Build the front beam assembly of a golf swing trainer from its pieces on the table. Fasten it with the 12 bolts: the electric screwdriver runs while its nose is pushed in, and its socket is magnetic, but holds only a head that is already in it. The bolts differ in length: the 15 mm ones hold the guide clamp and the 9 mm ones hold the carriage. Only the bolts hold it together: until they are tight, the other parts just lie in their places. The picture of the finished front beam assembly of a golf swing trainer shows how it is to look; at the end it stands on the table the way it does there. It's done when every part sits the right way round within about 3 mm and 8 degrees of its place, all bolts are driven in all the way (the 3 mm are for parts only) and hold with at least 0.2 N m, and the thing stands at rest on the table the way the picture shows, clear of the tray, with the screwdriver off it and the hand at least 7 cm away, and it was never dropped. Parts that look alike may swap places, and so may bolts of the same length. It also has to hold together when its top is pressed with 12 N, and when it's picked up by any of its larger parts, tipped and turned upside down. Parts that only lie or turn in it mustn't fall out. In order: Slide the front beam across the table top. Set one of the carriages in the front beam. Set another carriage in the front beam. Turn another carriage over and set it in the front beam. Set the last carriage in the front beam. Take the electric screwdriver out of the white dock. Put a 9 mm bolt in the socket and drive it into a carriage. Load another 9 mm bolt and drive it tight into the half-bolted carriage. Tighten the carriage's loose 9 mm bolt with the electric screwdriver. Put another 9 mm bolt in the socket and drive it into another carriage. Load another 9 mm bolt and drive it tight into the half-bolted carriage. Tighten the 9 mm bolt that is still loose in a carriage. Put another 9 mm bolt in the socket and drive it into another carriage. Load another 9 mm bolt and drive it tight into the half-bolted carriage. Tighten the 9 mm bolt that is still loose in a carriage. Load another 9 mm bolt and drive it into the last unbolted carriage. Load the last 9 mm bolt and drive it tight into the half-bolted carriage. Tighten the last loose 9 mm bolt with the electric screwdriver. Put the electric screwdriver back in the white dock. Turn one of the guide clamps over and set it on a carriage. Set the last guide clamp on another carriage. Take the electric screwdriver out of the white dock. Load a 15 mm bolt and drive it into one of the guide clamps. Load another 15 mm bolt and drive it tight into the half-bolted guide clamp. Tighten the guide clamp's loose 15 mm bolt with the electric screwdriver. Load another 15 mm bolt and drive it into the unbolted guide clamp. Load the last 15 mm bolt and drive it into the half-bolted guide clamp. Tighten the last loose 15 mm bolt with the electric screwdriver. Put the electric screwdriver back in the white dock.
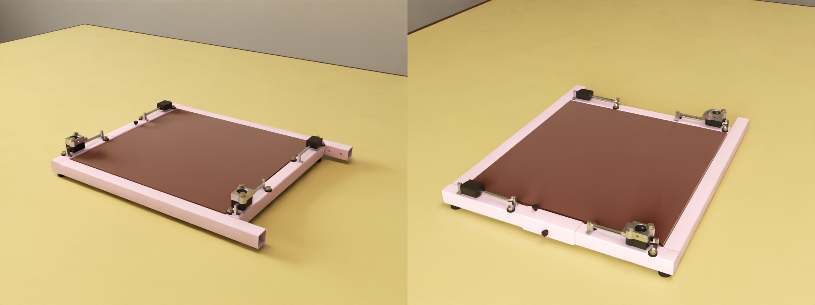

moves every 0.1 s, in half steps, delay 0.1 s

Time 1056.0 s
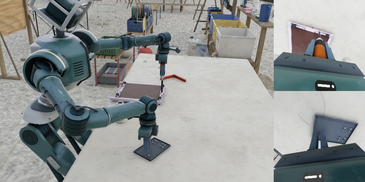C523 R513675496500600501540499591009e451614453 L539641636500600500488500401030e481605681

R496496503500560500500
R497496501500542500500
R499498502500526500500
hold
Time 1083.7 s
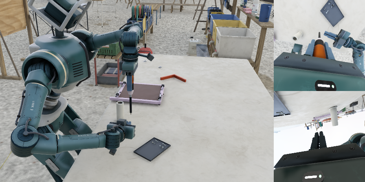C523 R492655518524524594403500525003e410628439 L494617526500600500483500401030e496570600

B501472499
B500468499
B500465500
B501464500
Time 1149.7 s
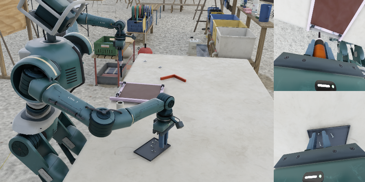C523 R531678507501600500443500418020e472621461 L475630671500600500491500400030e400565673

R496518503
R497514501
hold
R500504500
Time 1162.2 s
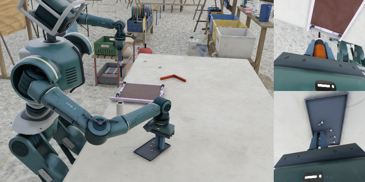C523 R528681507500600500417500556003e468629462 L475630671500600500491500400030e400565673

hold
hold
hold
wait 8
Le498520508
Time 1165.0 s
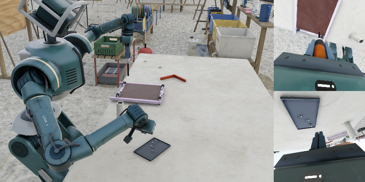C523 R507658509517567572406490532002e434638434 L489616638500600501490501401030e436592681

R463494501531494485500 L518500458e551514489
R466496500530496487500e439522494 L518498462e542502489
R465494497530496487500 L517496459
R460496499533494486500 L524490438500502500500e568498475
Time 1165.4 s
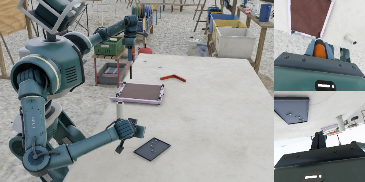C523 R499657509521547586404494526002e420642432 L493617629500600501490501401030e447595678

R457494500537496482500e432526509 L533492418e585492464
R464500499531498485500 L536500408e588490455
R479502500519498490500 L540498406e585482448
R493498501 L541496406498502499500e574466447
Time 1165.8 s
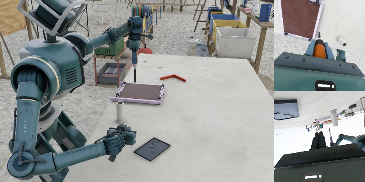C523 R492656509523525594403500524002e409646434 L501616608500600501489501401030e466592668

R497502501503500499500 L541496411e563456447
R498500499 L539496412e556448444
L538500409498502499500e552452437
L537500411
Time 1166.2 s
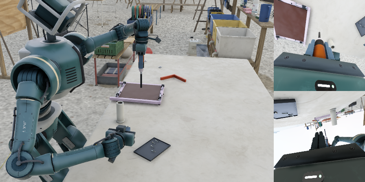C523 R492656509523524594403500524002e408647434 L509616591500600501488501401030e478582656

L535496410
L526498410
L515502413498502499500
L499502413
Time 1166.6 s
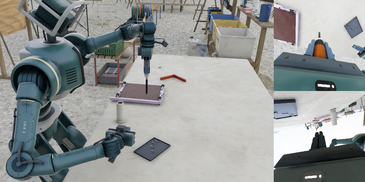C523 R492656509523524594403500524002e408647434 L514616572500600501487501401030e489579640

L484500412
L472498410500502500500
L463496409e519480426
L460498410
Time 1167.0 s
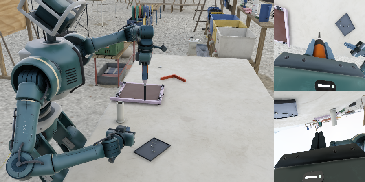C523 R492656509523524594403500524002e408647434 L508616550500600501486501401030e494577624

L462498411
L464500410
L465498409498502499500
L464498408
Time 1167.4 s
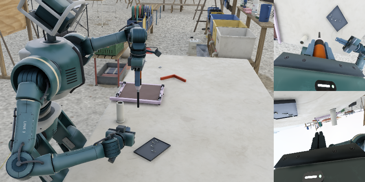C523 R492656509523524594403500524002e408647434 L501616533500600501485501401030e496574607

L463498412
L465500417500502500500
L468502421
L476508435
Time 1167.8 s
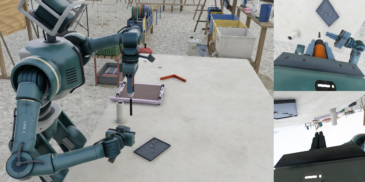C523 R492656509523524594403500524002e408647434 L494616515500600501484501401030e494573589

L487514457
L496518478
L501520494
L502514501
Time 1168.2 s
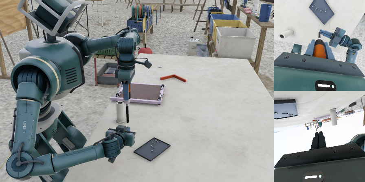C523 R492656509523524594403500524002e408647434 L492620509500600500484500401030e493574583

L502508501
L500504500
hold
hold
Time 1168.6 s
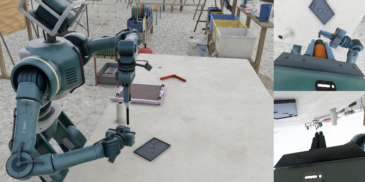C523 R492656509523524594403500524002e408647434 L492622509500600500484500401030e493575583

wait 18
L501506498
L499514497
L499508497
L500496500500502500500
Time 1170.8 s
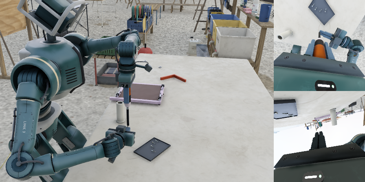C523 R492656509523524594403500524002e408647434 L492624508500600500484500401030e494576583

L502496501500514500500
L502500501500526500500
L502502501500532500500
L499500502500534500500
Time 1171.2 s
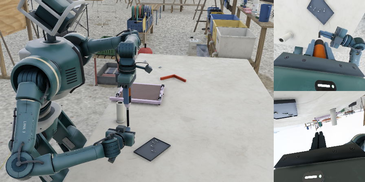C523 R492656509523524594403500524002e408647434 L492624508500600500471500404030e494576583

L496500503500534500500
L497500501500534500500
L498500499500534500500
L498502499500534500500
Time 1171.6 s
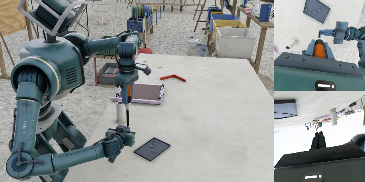C523 R492656509523524594403500524002e408647434 L492624509500600500448500415030e494577583

L501502498500534500500
R500498500 L503500499500534500500
L504500500500534500500
L504502502500534500500
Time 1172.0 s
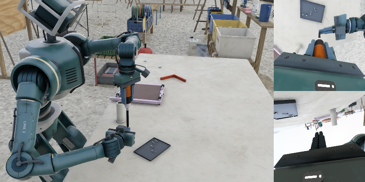C523 R492656509523524594403500524002e408647434 L492624509500600500428500431030e494578583

L503502504500534500500
L502500505501534498500
L500500504501534498500
L498502504501534498500
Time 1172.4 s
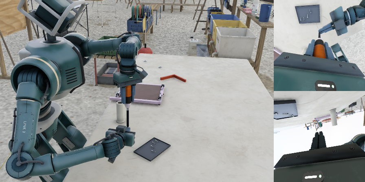C523 R492656509523524594403500524002e408647434 L493624509499600500413499451030e495579584

L496502503501534498500
L497502501503532499500
L500502500503520499500
L503500499503504499500
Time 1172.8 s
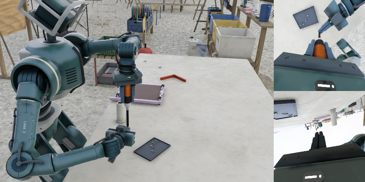C523 R492656509523525594403500524001e408647434 L492624509500600500404500473030e495580583

L503500499502476501500
L500502500500450500500
L500502500501436498500
L498500499501434498500
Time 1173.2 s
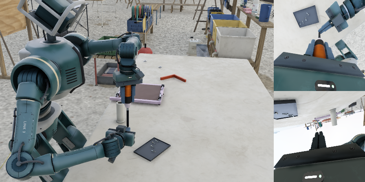C523 R492657509523525594403500524002e408647434 L492624509500600500412500452030e494579583

L500500500503434499500
L500500500501436498500
L500500500500434500500
L501500498500434500500
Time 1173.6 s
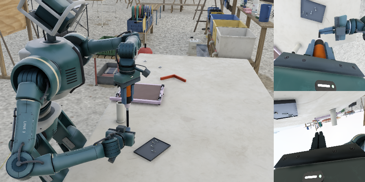C523 R492656509523524594403500524002e408647434 L492624509500600500445500416030e494577583

L501500498500434500500
L499500497501438498500
hold
L500500500500498500500
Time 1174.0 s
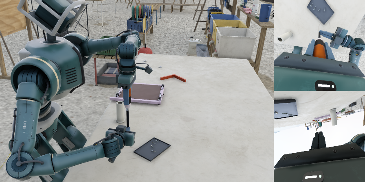C523 R492656509523524594403500524001e408647434 L492624508500600500488500401030e494576583

L502500501500510500500
hold
L500500500
hold
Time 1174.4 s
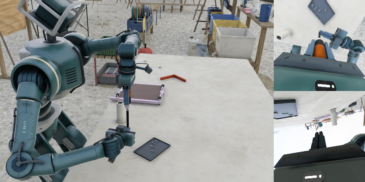C523 R492656509523524594403500524002e408647434 L492625508499600500484500401030e494576583

hold
hold
Le497488501
hold
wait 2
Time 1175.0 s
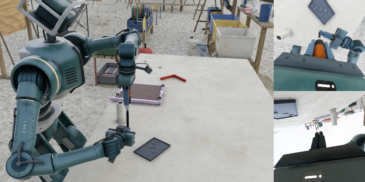C523 R492656509523524594403500524002e408647434 L492625508499600500484500401030e493575583

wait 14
L499498502
R500500500501500498514
R500500500500500500505
L500494500
L499488497
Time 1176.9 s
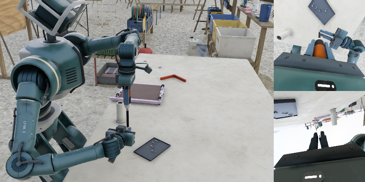C523 R492656509523524594403500524009e408647434 L492624509500600501484500401030e493575583

L499482497
L501478498
L502476501
L500480500
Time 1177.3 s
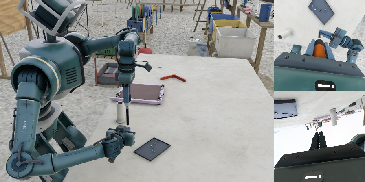C523 R492656509523524594403500524003e408647434 L492621508500600500484500401030e493573583

L500488500
hold
hold
hold
hold
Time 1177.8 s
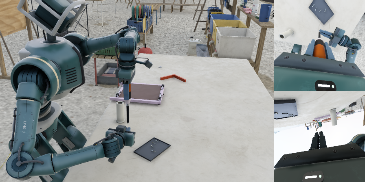C523 R492656509523524594403500524003e408647434 L492619508500600500484500401030e492572583

hold
hold
hold
hold
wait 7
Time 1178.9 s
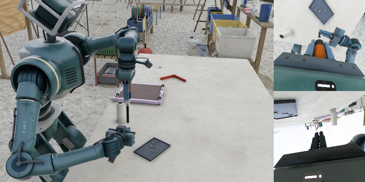C523 R492656509523524594403500524003e408647434 L492619508500600500484500401030e492572583

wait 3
R498500495 L500494500
R498498487 L500490500
R494492478500498500500 L500488500
R492482473 L500490500
